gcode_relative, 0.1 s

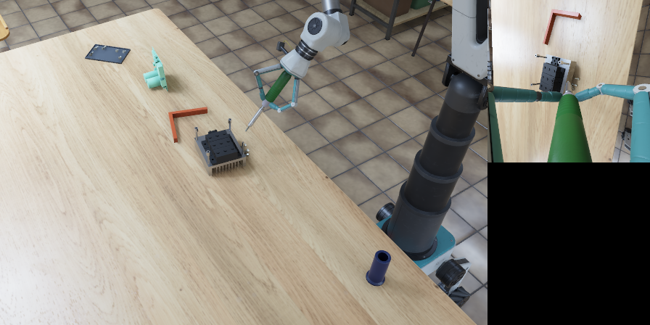R 399 -384 149, 55 -14 -83, -72 42 -55, 22, tips 0 -17 165, 15 9 166, -15 9 165. Base. Camera 1102 575 1141, -39 -58 -72, -84 54 1

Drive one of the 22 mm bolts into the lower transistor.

G91 G1 X13.5 Y0.3 Z7.5 A1.7 B3.8 C-1.5 S7.0
